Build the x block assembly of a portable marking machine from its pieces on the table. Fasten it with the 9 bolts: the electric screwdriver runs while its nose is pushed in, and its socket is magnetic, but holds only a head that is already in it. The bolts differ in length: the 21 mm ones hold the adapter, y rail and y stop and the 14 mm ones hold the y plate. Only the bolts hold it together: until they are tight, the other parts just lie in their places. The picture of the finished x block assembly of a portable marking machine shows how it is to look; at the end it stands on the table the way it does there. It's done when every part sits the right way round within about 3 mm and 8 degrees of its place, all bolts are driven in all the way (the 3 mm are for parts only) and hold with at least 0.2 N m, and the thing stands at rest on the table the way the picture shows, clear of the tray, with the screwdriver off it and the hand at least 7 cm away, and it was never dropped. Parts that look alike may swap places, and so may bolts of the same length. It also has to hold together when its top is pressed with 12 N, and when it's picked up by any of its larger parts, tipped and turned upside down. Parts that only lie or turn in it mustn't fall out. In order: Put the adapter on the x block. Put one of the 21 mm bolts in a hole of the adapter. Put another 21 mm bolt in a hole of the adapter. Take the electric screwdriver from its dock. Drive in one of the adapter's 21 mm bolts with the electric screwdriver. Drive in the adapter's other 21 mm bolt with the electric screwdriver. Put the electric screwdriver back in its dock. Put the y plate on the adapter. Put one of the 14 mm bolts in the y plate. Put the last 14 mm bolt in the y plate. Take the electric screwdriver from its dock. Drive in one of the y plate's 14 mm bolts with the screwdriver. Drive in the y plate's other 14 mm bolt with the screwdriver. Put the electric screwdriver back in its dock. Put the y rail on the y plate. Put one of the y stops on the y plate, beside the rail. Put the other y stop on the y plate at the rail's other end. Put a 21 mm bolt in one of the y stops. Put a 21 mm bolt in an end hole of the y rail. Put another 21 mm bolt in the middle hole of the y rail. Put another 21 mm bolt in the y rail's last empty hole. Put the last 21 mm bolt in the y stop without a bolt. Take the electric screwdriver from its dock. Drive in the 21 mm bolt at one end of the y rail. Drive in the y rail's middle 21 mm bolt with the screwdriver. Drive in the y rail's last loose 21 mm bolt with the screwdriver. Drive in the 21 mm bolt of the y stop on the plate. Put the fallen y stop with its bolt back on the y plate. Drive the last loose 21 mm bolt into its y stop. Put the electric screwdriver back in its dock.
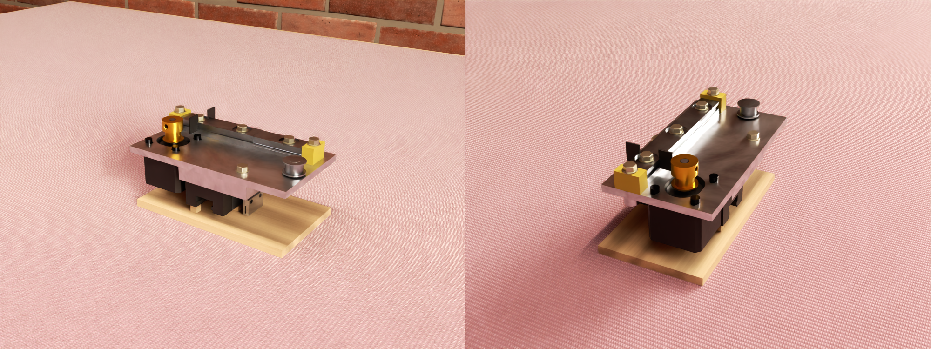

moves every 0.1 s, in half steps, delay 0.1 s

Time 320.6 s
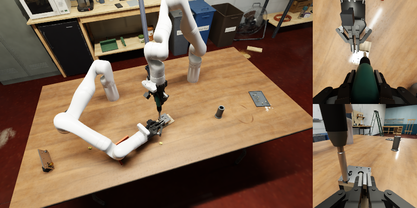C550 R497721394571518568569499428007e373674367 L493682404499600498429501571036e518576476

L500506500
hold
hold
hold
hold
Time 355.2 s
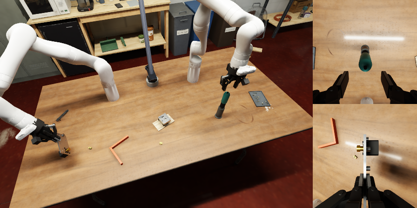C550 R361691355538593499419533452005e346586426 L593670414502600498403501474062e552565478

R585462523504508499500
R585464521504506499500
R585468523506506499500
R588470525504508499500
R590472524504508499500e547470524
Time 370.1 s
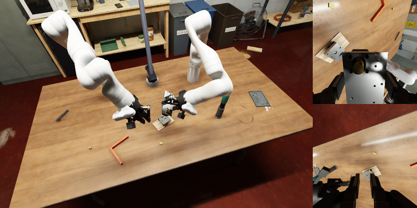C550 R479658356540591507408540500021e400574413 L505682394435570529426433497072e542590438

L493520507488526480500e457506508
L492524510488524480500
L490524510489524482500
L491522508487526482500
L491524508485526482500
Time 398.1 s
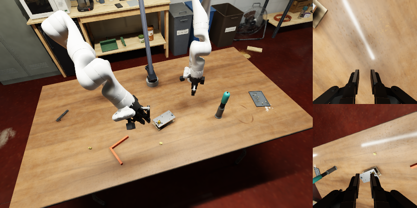C550 R479658356540591506408540500021e400574413 L552704442499600500526500597023e552562489

L574500529500532500500e543494523
L569502524500530500500
L567504521500526498500e530498509
L568504516500524498500
L568504514500526500500e529500501
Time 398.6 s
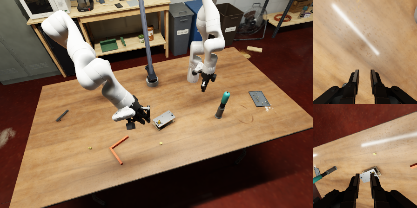C550 R479658356540591506408540500021e400574413 L571704449499600500551500586023e563560494

L567502510500526500500
L568502508502528498500e532502496
L572504507502528498500
L574504505500528500500e539504493
L578504504500528500500e546506496
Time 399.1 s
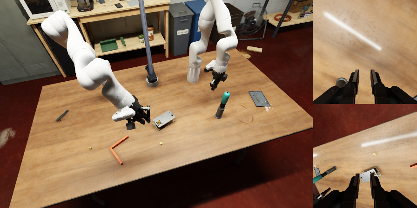C550 R479658356540591506408540500021e400574413 L589705452499600501571500570023e571561494

L582506504500530500500e554508496
L588510504500532498500e564510497
L589514500500534500500e575514499
L589516498500534500500
L594516493500534500500
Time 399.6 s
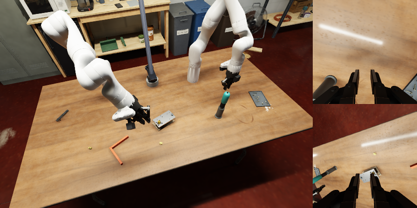C550 R479658356540591506408540500021e400574413 L611708453499600501589501546023e587563493

L598514489500536498500
L600514482500536498500
L600516480500536500500e578534494
L600516478500536500500
L597518476500534500500
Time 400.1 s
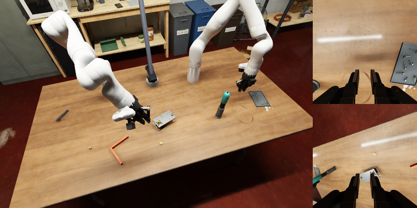C550 R479658356540591506408540500021e400574413 L638712449499600501599501514023e606570491

L594520471500534498500
L592524469500532498500
L587526464500532500500
L583528465500530500500
L571530467500526500500
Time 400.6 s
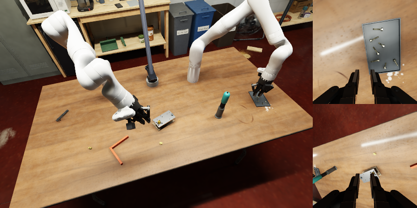C550 R479658356540591506408540500021e400574413 L662718442499600501599501484023e625583488

L559532475500520498500
L540532483500512498500
L524526488500506498500
L511520492
L503516495500502500500
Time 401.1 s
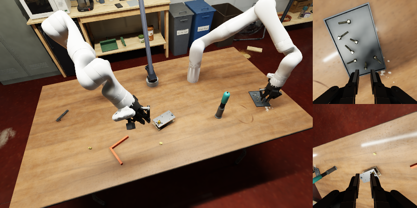C550 R479658356540591506408540500021e400574413 L674725436500600501596501471023e637594484

hold
hold
hold
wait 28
L500502500500500500493
L500506500
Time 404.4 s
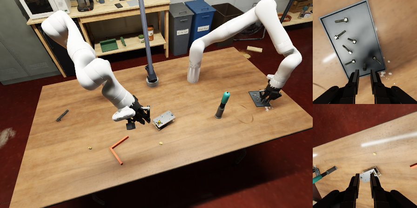C550 R479658356540591506408540500021e400574413 L674727436500600501595501470023e638595483

L500512502
L500518502
L500518502
L498516500
L500512500
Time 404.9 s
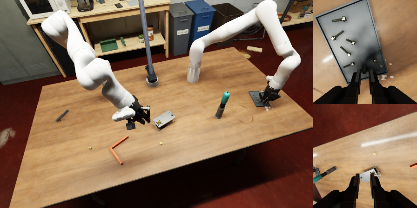C550 R479658356540591506408540500021e400574413 L674730436499600501595501470016e639597483

L500510498
L500506500
L500504500
hold
hold
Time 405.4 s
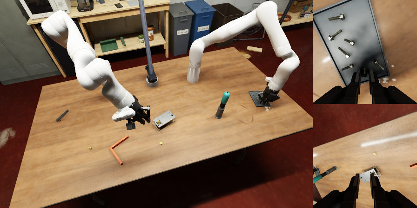C550 R479658356540591506408540500021e400574413 L674732436500600501595501470016e640598482

L500502500500500500492
L500502500500500500492
L500502500500500500494
hold
hold
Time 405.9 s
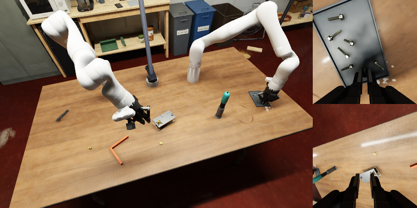C550 R479658356540591506408540500021e400574413 L674732436500600501595501470008e640598482

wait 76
L498498500
L498494502
L500484502
L500474500
L497468494498502500500
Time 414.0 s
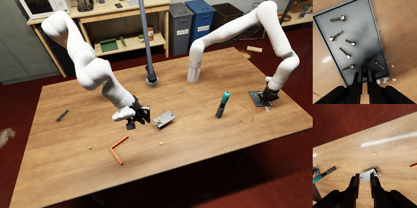C550 R479658356540591506408540500021e400574413 L674731437500600501595501470008e639597482

L492464487500506500500
L484464477500514500500
L474464458500522500500
L464472448500530500500
L454478435500538500500
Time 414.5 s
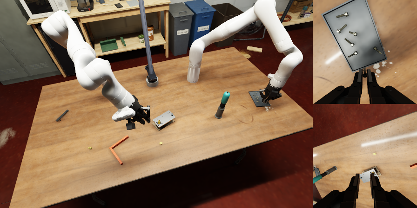C550 R479658356540591506408540500021e400574413 L671722432500600500592500461008e635593483

L447480430502544500500e490504469
L442480427502546500500
L439484430500548500500
L433486431500550500500
L429488434500552500500
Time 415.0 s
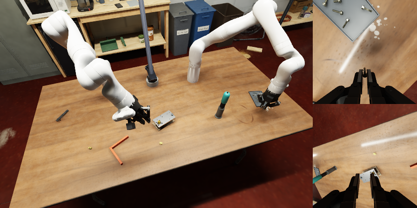C550 R479658356540591506408540500021e400574413 L657716413500600501570500428008e632593475

L426488436500552500500
L424488440500554500500
L420488441500556500500
L419490445500556500500
L418492452500556500500
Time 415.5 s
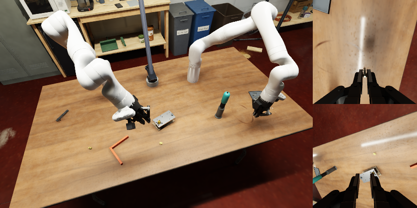C550 R479658356540591506408540500021e400574413 L637713396501600501527500404008e627594465

L417494458500556500500
L418494462500556500500
L419496468500556500500
L416500472500556500500
L411506477500556500500
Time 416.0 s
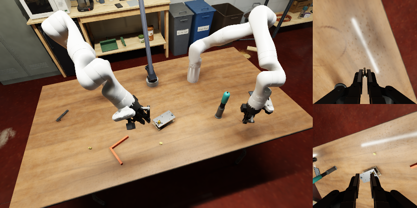C550 R479658356540591506408540500021e400574413 L616711385501600500476500403008e622596456

L411508481500556500500e484514468
L410510486500556500500
L407510492500556500500
L402510499500558500500
L405508501498556500500
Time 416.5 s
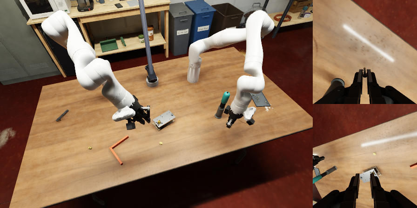C550 R479658356540591506408540500021e400574413 L592713380501600500430500428008e617599447

L406510507498554500500
L408512510500554500500
L410516518500554500500
L412518522500552500500
L411520524500548500500
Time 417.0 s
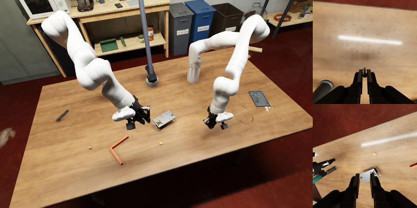C550 R479658356540591506408540500021e400574413 L567716382501600498404500472008e609601440

L407518525500546500500e466516468
L412520528500546500500
L420522531500542500500
L432522530498536500500
L442522529498528500500
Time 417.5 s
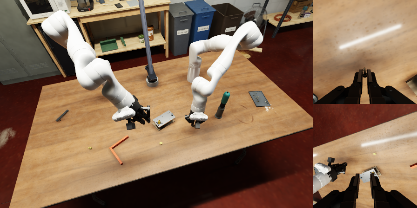C550 R479658356540591506408540500021e400574413 L544722389500600498401500514008e600605431

L461524521500518500500
L478524512500512500500
L491526504
L494528501500502502500
L498526498
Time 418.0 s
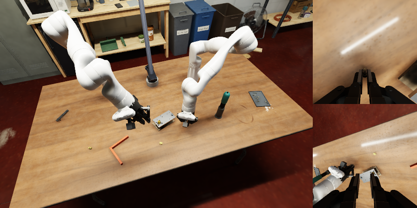C550 R479658356540591506408540500021e400574413 L534728393500600497405501530008e594608427

L502520500
L500512498
L500508500
L500506502
L500504502
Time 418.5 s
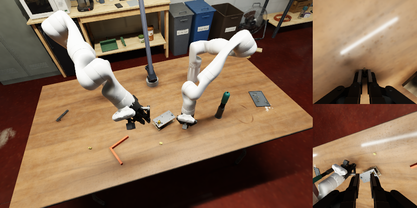C550 R479658356540591506408540500021e400574413 L534733393499600498405500530008e594611425

hold
hold
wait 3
L500504502500500500506
hold
hold
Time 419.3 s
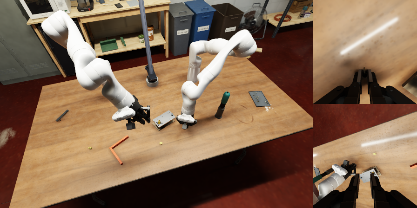C550 R479658356540591506408540500021e400574413 L534733393499600497405500530015e594610425

hold
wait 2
L504504501502500500508
L504496501
L502486502
L500468500
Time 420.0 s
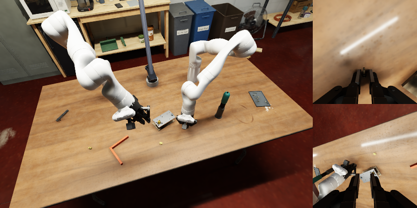C550 R479658356540591506408540500021e400574413 L534733393500600498405500530015e594611425

L498456500
L500460500
L500472500
L502484498
hold
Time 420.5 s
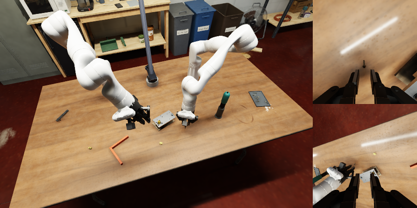C550 R479658356540591506408540500021e400574413 L534724393499600498405500530022e595606428

hold
hold
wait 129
L500500502
R502502502500496500500 L503498508500496500500
R507504507500490502504 L509496515500490500500
